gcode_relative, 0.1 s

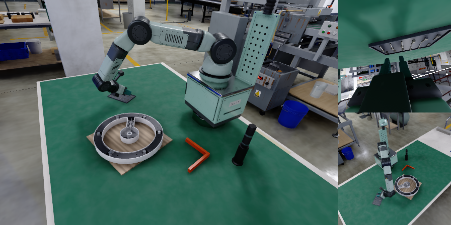R 336 -393 42, -69 -38 -62, 48 -88 0, 26. Camera 659 572 616, -45 -68 -58, -85 52 6

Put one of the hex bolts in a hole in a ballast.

G91 G1 X-0.1 Y-0.5 Z-0.5 A0.0 B0.0 C0.0 S11.3
